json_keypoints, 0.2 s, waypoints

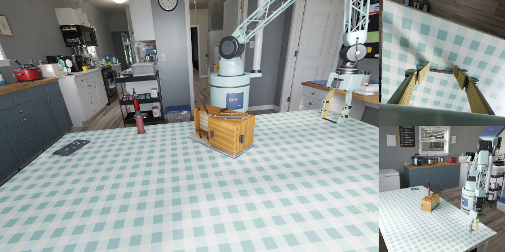R 450 466 25, 1 -7 -100, 99 15 0, 85. Base. Camera 1327 -423 430, -92 7 -39, 10 99 -6
{"arm": {"points": [448.7, 474.4, 144.9, 398.0, 458.3, 25.1, 502.1, 474.2, 25.2]}, "base": [0.0, 0.0, 0.000]}

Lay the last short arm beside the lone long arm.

{"arm": {"points": [448.8, 474.3, 144.7, 405.8, 459.5, 24.9, 494.5, 473.0, 25.0]}, "base": [0.0, 0.1, 0.000]}
